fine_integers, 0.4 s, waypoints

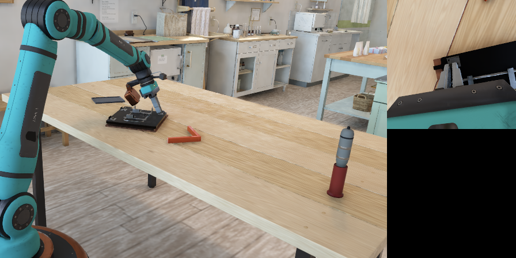R 805 126 800, 24 -36 -90, -84 -55 0, 6. Base. Camera -366 -1097 1297, 72 62 -32, 67 -74 7
80492,12577,80047,25303,-13667,5725,644,0,0,0

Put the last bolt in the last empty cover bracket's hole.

80479,12602,80027,25296,-13658,5715,2145,0,-13,0
